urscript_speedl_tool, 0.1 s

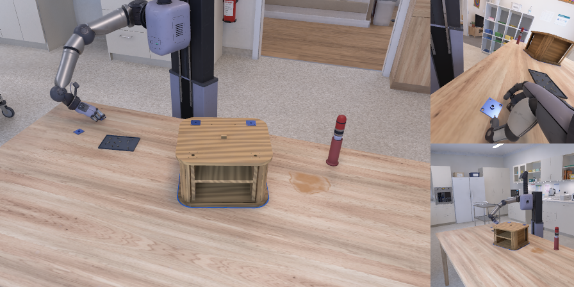R -518 902 1543, 25 85 47, 89 0 -46, 27, tips 13 12 90, 13 67 91, 5 37 62, -8 34 56. Base. Camera 912, 0 56 83, 100 -1 0

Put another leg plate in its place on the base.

speedl(in_tool([-0.009, -0.005, 0.016, 0.02, 0.01, 0.05]), a=5)
rq_move(169)
set_thumb([0.000, 0.000, 0.000])
set_index([0.000, 0.000, 0.000])
set_middle([0.000, 0.000, 0.000])
set_ring([0.000, 0.000, 0.000])
set_base([0.000, 0.000, 0.00])
